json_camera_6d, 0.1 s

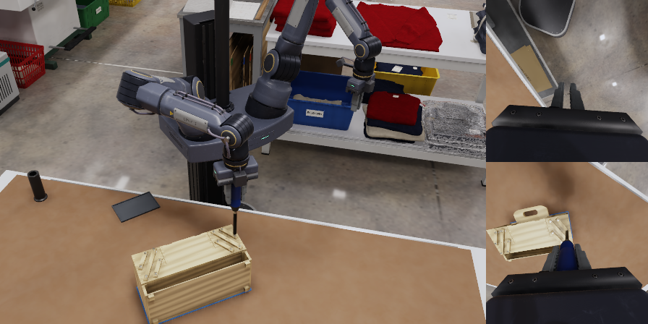R -21 98 1301, -2 78 62, 95 -18 27, 30. L 402 -197 1681, -3 79 61, 67 -44 59, 11. Base. Camera 1186, 2 -79 -62
{"right": {"position": [-0.021, 0.098, 1.301], "rotation": [-0.323, -0.592, 0.738, 0.946, -0.183, 0.267], "gripper": 0.030}, "left": {"position": [0.402, -0.197, 1.681], "rotation": [-0.738, -0.431, 0.519, 0.674, -0.438, 0.595], "gripper": 0.011}, "base": [0.000, 0.000, 0.000]}

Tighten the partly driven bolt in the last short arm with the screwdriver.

{"right": {"position": [-0.022, 0.099, 1.303], "rotation": [-0.323, -0.592, 0.738, 0.946, -0.183, 0.267], "gripper": 0.000}, "left": {"position": [0.402, -0.196, 1.681], "rotation": [-0.738, -0.431, 0.518, 0.674, -0.438, 0.595], "gripper": 0.011}, "base": [0.000, 0.000, 0.000]}
